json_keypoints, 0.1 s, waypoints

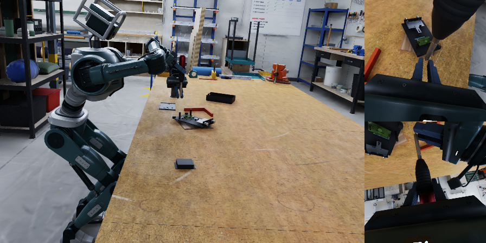R 475 32 248, 78 13 -61, -16 99 1, 34. L 467 46 108, 20 -75 -63, -97 -25 0, 12. Base. Camera 413 -1718 511, 4 95 -30, 100 -2 6
{"right": {"points": [381.0, 16.3, 321.2, 479.3, 5.5, 248.2, 470.8, 58.3, 248.5]}, "left": {"points": [443.5, 135.8, 183.6, 451.8, 42.0, 107.5, 483.0, 50.1, 107.7]}, "base": [0.0, 0.0, 0.000]}

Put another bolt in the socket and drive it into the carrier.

{"right": {"points": [380.9, 16.4, 329.9, 476.7, 22.1, 257.1, 473.5, 41.9, 257.2]}, "left": {"points": [441.4, 139.7, 180.5, 451.5, 42.7, 108.7, 482.6, 51.0, 109.0]}}
